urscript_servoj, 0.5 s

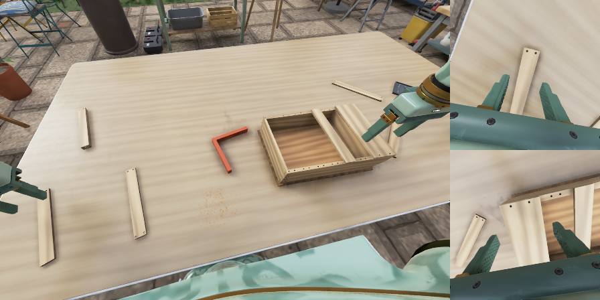R joints 115 99 -96 118 -127 113 164, 379 -485 115, 1 0 -100, 3 100 1, 88. L joints 42 88 -36 118 -127 100 20, 411 439 52, 0 0 -100, 36 -93 0, 51. Torso joints 197. Base. Head -12 57. Camera 200 -15 455, 53 -11 -84, -21 -98 0
servoj([1.9987, 1.7228, -1.6813, 2.0600, -2.2122, 1.9766, 2.8625]) # right
rq_move(52) # right
servoj([0.7405, 1.5337, -0.6323, 2.0550, -2.2136, 1.7431, 0.3496]) # left
rq_move(137) # left
set_torso([0.197])
set_base([0.000, 0.000, 0.0000])
set_head([-0.2091, 0.9932])

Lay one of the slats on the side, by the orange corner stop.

servoj([2.0008, 1.7218, -1.6616, 2.0608, -2.2175, 2.0059, 2.8489]) # right
